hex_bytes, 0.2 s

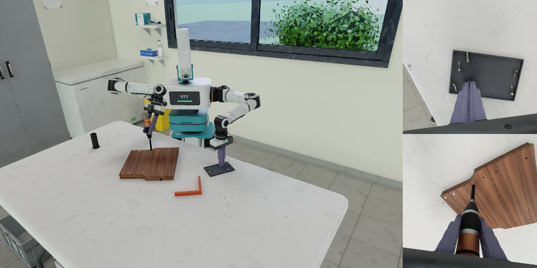R -350 713 1528, -33 84 -43, 79 0 -62, 36. L 76 859 1380, -1 100 1, -79 0 -61, 2. Base. Camera 875, -2 44 90, 100 4 0

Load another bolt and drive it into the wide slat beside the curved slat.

800800800800800800FFF7FF7FE7BE800800800FB3800800800
